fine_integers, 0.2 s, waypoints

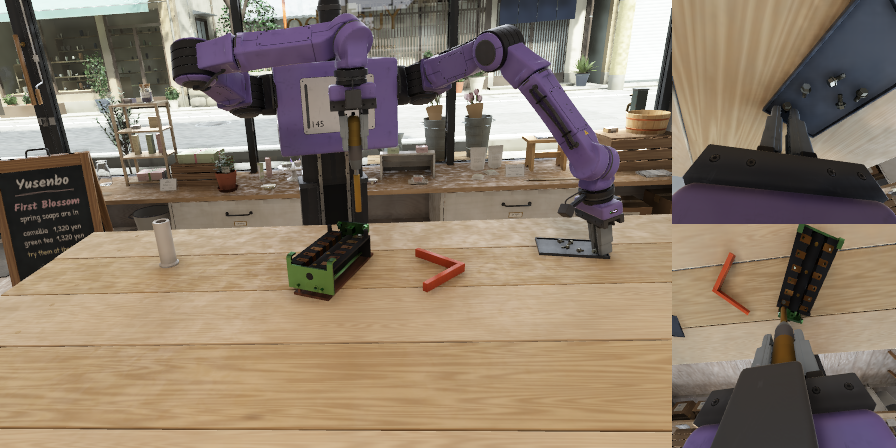R 435 -14 287, 0 1 -100, -12 -99 -1, 30. L 523 535 18, -1 24 -97, -100 -4 0, 12. Base. Camera 1412 -186 475, -93 12 -35, 14 99 -6
43476,-1374,28690,-31230,1927,83,2969,52276,53468,1809,-21300,20542,2575,1164,0,0,0

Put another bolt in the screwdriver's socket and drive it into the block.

43478,-1355,28755,-31233,1929,85,0,52290,53478,1788,-21307,20554,2581,864,5,-1,-2
